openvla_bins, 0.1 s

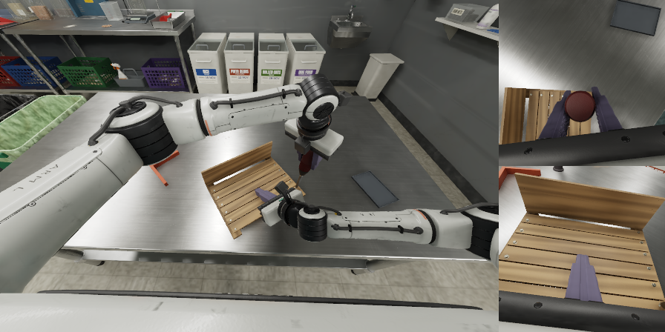R 36 97 609, -41 -13 90, 85 -40 33, 0. L 186 -16 524, 26 41 87, 67 57 -47, 37. Base. Head 2 51. Camera 568, 0 -63 -77

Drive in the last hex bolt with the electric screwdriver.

128 128 128 128 128 128 0 128 129 130 128 128 128 40 128 128 128 128 128
